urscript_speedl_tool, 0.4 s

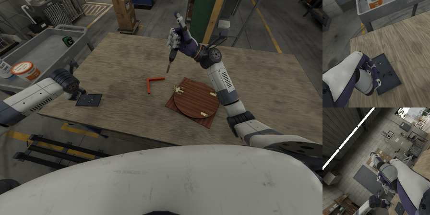R 20 224 440, -86 -27 -44, -38 -24 89, 0, tips 68 94 79, 22 37 67, 6 32 59, -11 29 57, -27 36 68. L -460 528 392, 18 94 28, 98 -18 -6, 0, tips 18 -40 106, 19 -53 108, 6 -45 66, -10 -42 59, -21 -40 53. Base. Camera 607, 0 87 50, 100 0 0

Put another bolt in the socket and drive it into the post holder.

speedl(in_tool([0.047, 0.011, 0.127, 0.41, 0.35, -0.04]), a=5) # right
rq_move(255) # right
set_thumb([0.000, 0.000, 0.000]) # right
set_index([0.000, 0.000, 0.000]) # right
set_middle([0.000, 0.000, 0.000]) # right
set_ring([0.000, 0.000, 0.000]) # right
set_little([0.000, 0.000, 0.000]) # right
speedl(in_tool([0.040, 0.217, 0.037, -0.85, 0.30, 0.67]), a=5) # left
rq_move(255) # left
set_thumb([0.000, 0.000, 0.000]) # left
set_index([0.000, 0.000, 0.000]) # left
set_middle([0.000, 0.000, 0.000]) # left
set_ring([0.000, 0.000, 0.000]) # left
set_little([0.000, 0.000, 0.000]) # left
set_base([0.000, 0.000, 0.000])
